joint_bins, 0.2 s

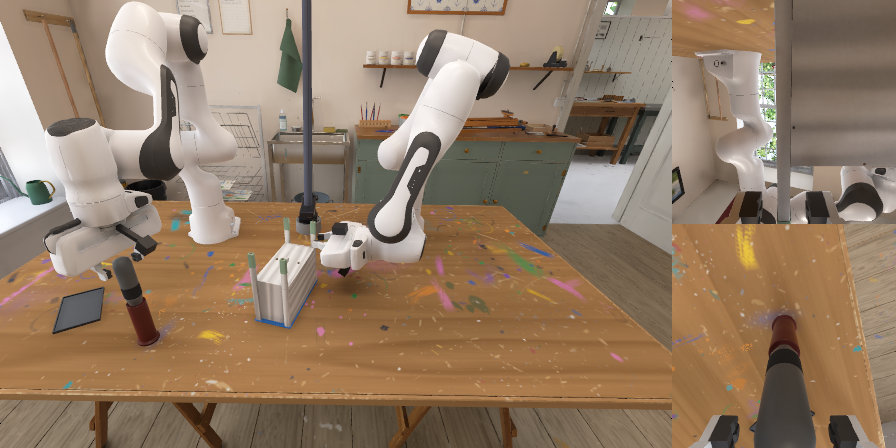R joints 21 3 -19 135 1 43 -68, 566 -337 213, 0 0 -100, 94 -35 0, 58. L joints -31 26 47 151 83 67 12, 337 63 145, -27 -96 -9, 96 -27 0, 28. Camera 1107 108 591, -89 0 -45, -1 100 1

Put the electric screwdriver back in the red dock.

128 120 128 124 124 140 131 186 117 118 123 130 115 140 134 89
